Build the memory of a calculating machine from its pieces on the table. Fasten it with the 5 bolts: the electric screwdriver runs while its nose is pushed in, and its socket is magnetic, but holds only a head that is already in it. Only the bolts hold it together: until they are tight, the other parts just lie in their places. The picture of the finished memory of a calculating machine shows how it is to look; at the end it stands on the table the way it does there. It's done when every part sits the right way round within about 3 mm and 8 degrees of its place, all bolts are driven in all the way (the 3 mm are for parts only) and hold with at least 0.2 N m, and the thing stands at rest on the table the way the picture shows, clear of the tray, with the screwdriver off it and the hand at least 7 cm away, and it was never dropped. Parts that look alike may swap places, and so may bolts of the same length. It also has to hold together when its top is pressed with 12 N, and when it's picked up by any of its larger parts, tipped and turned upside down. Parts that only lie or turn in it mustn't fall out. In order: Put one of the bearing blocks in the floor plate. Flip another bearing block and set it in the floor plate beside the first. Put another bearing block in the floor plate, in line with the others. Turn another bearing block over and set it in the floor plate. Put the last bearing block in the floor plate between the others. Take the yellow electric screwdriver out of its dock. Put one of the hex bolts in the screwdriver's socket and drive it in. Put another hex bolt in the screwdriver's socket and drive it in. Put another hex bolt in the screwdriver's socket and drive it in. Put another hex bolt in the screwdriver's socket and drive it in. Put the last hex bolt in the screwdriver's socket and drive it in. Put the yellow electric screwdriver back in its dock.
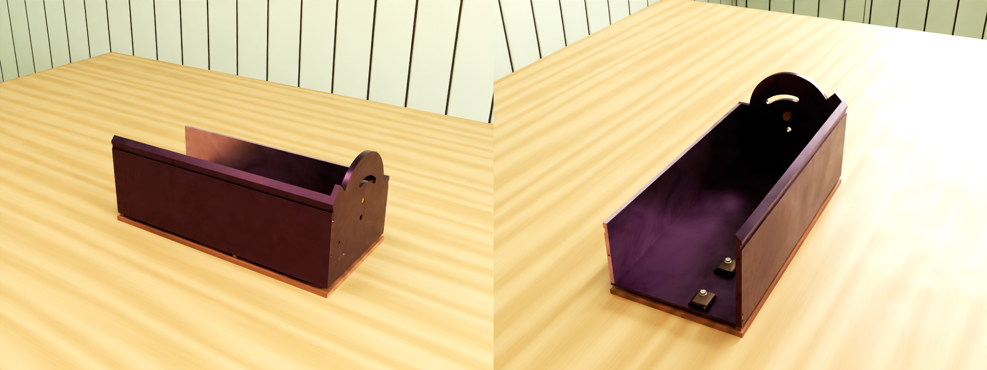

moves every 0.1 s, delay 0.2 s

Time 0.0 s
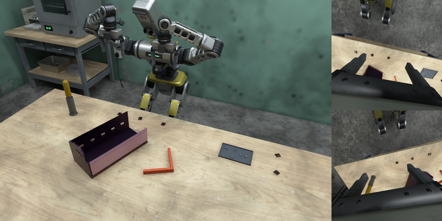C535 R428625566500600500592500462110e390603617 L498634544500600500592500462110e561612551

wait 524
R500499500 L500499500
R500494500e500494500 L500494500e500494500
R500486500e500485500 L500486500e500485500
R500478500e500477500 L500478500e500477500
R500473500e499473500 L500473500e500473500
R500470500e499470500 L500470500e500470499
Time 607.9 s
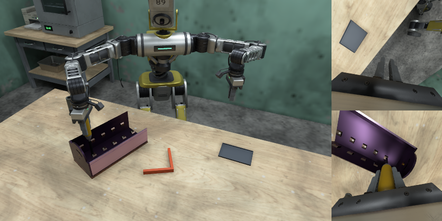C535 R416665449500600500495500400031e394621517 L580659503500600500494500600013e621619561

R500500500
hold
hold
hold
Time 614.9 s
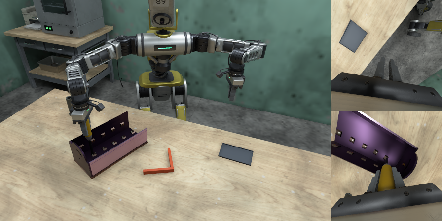C535 R417666449500600500495500400031e394623516 L580658504500600500494500600013e621618561

hold
hold
hold
hold
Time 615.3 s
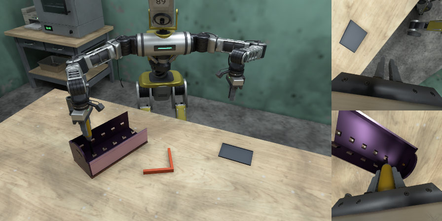C535 R417666449500600500495500400031e394623516 L580658504500600500494500600013e621618561

R500507500
hold
hold
R500507500
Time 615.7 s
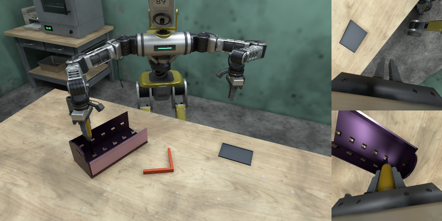C535 R417667449500600500495500400031e394623517 L580658504500600500494500600013e621618561

hold
R500507500
hold
hold
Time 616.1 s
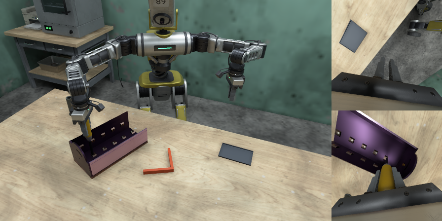C535 R417667449500600500495500400031e394623517 L580658504500600500494500600013e621618561

R500507500
hold
R500508500
hold
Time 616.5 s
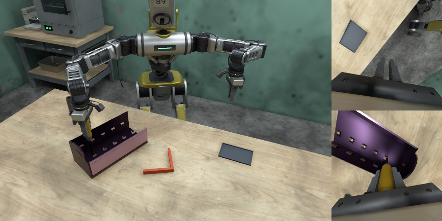C535 R417667449500600500495500400031e394623517 L580658504500600500494500600013e621618561

R500507500
hold
hold
R500507500
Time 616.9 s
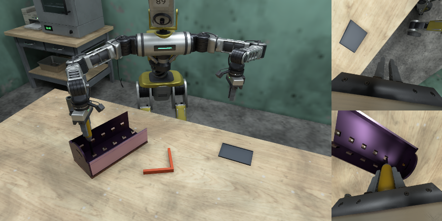C535 R417667449500600500495500400031e394623517 L580658504500600500494500600013e621618561

hold
hold
R500507500
hold
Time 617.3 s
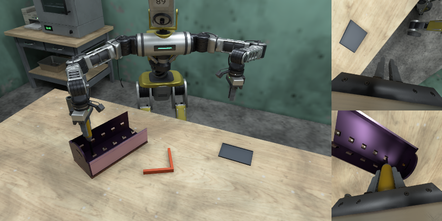C535 R417667449500600500495500400031e394623517 L580658504500600500494500600013e621618561

R500508500
hold
R500507500
hold
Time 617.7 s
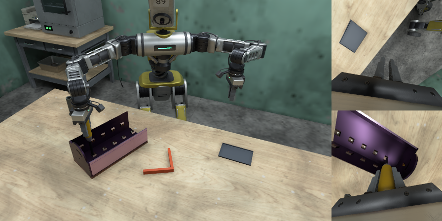C535 R417667449500600500495500400031e394623517 L580658504500600500494500600013e621618561

R500507500
hold
hold
R500507500
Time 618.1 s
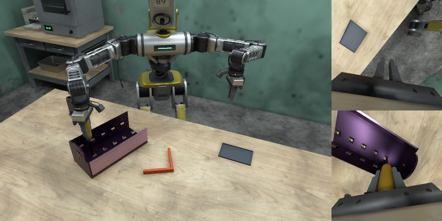C535 R417667449500600500495500400031e394623517 L580658504500600500494500600013e621618561

hold
hold
hold
Re501509500
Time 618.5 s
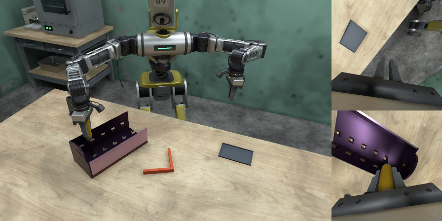C535 R417668449500600500495500400031e394623517 L580658504500600500494500600013e621618561

hold
hold
R500507500
hold
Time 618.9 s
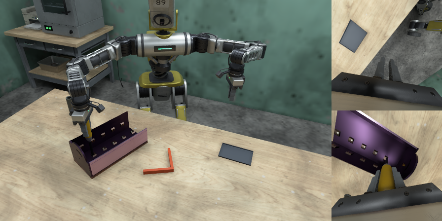C535 R417668449500600500495500400031e395625516 L580658504500600500494500600013e621619561

hold
hold
hold
hold
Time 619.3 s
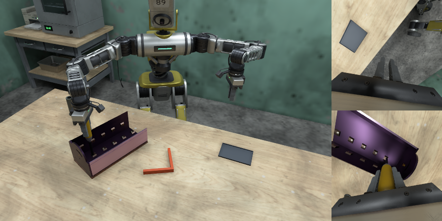C535 R417668449500600500495500400031e395625516 L580658504500600500494500600013e621618561

hold
hold
R500508500
hold
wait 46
